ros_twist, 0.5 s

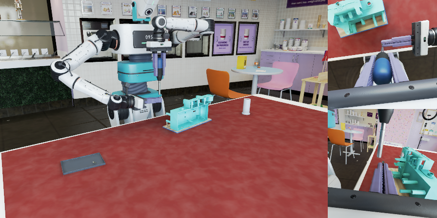R 329 -55 126, -1 99 -11, 100 1 0, 2. L 317 -44 268, -1 0 -100, 0 -100 0, 34. Base. Camera 1365 -744 462, -78 54 -30, 57 82 -1

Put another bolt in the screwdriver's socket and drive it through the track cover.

right_twist: {linear: {x: 0.000, y: 0.000, z: 0.000}, angular: {x: 0.00, y: 0.00, z: 0.00}}
right_gripper: {position: 0.004}
left_twist: {linear: {x: 0.024, y: -0.001, z: -0.012}, angular: {x: 0.00, y: 0.00, z: 0.00}}
left_gripper: {position: 0.024}
cmd_vel: {linear: {x: 0.000, y: 0.000}, angular: {z: 0.000}}
